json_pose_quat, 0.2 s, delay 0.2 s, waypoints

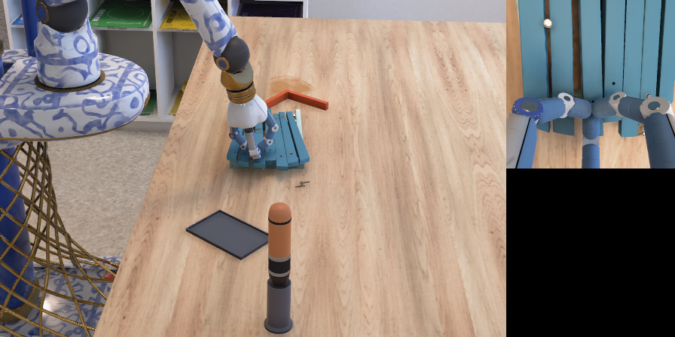R 499 -119 42, 20 17 -96, 89 -45 10, 1, tips 0 -8 133, 8 5 133, -7 5 133. Base. Camera 615 -1759 903, -7 87 -48, 100 8 0
{"arm": {"position": [0.499, -0.119, 0.042], "rotation": [0.021, -0.842, -0.523, -0.131], "gripper": 0.001, "thumb": [0.000, -0.008, 0.133], "index": [0.008, 0.005, 0.133], "middle": [-0.007, 0.005, 0.133]}, "base": [0.000, 0.000, 0.000]}

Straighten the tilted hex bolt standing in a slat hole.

{"arm": {"position": [0.500, -0.120, 0.042], "rotation": [0.020, -0.842, -0.524, -0.129], "gripper": 0.000, "thumb": [0.000, -0.006, 0.132], "index": [0.007, 0.004, 0.132], "middle": [-0.004, 0.002, 0.132]}}
